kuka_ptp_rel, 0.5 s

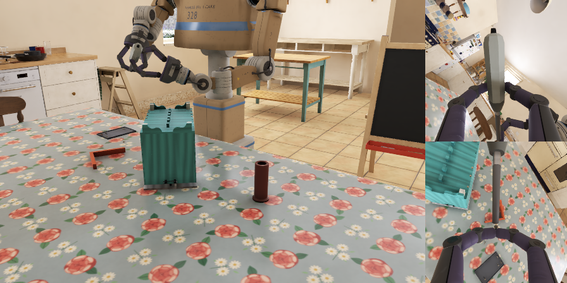R joints 37 3 -54 109 41 -106 53, 454 -63 309, 52 14 -84, 72 -60 34, 0, tips 0 -7 129, 0 5 130. L joints 12 2 -9 79 -32 26 156, 520 66 376, 67 -62 41, -58 -10 81, 23, tips 0 20 145, 0 -19 146. Torso joints 636. Base. Camera 1268 1015 494, -72 -61 -33, -64 77 -1

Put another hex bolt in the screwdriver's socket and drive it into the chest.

R: PTP_REL {A1 0.06, A2 0.14, A3 -0.14, A4 0.25, A5 -0.02, A6 -0.18, A7 0.19}
R: GRIP(0.5)
L: PTP_REL {A1 -0.36, A2 -0.47, A3 -0.32, A4 0.20, A5 0.21, A6 -0.18, A7 -0.47}
L: GRIP(8.4)
